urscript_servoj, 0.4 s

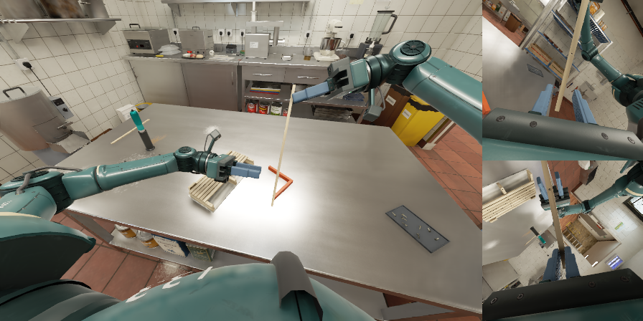R joints 89 32 -71 73 144 -72 -30, 512 -15 412, -20 92 -35, -87 0 50, 10. L joints 51 55 -69 106 162 -42 -69, 416 55 240, 0 -100 0, -86 0 50, 39. Torso joints 381. Base. Head 14 42. Camera 110 20 556, 72 18 -67, 24 -97 0
servoj([1.5485, 0.5555, -1.2343, 1.2811, 2.5180, -1.2510, -0.5308]) # right
rq_move(231) # right
servoj([0.8840, 0.9618, -1.2085, 1.8503, 2.8349, -0.7374, -1.1986]) # left
rq_move(165) # left
set_torso([0.381])
set_base([0.000, 0.000, 0.0000])
set_head([0.2468, 0.7326])

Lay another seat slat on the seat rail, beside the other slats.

servoj([1.5205, 0.5427, -1.1773, 1.2766, 2.4721, -1.2718, -0.5033]) # right
rq_move(255) # right
servoj([0.9077, 0.9035, -1.1190, 1.8384, 2.7252, -0.7315, -1.0243]) # left
rq_move(199) # left
set_torso([0.379])
set_base([0.000, 0.000, 0.0004])
set_head([0.2441, 0.7326])
